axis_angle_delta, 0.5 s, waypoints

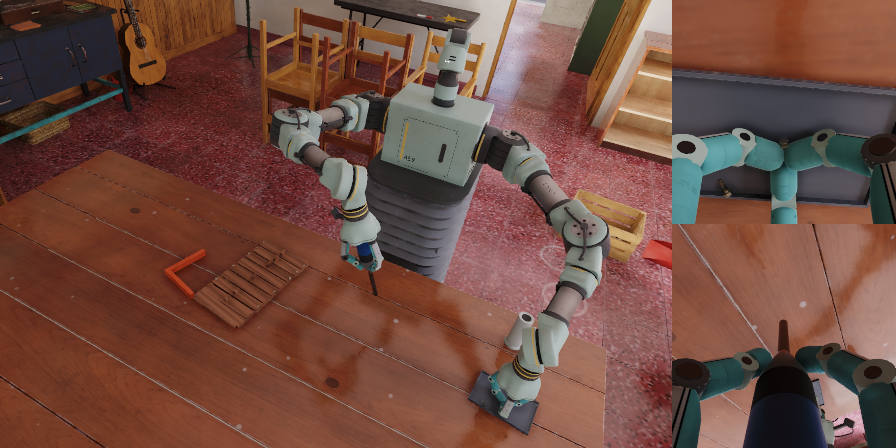R 523 11 223, -8 29 -95, -57 77 28, 21, tips 0 -19 146, 17 8 146, -17 8 146. L 575 427 0, 1 0 -100, -46 89 -1, 1, tips 0 9 130, 8 -5 130, -7 -4 130. Base. Camera 1289 245 997, -71 -30 -64, -45 89 8

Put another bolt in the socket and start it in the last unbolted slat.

right position: 0.1 0.0 0.1; rotation: -0.99 0.12 -0.09 0.1; gripper: 0.6; thumb: -0.2 1.9 -1.0; index: -2.7 -1.5 -2.0; middle: 2.9 -1.4 -2.1
left position: -0.1 0.3 -0.5; rotation: 0.27 0.93 0.24 0.2; gripper: 0.4; thumb: 0.0 0.2 0.2; index: 0.1 -0.1 0.2; middle: -0.1 -0.1 0.2
base: 0.0 0.0 0.0
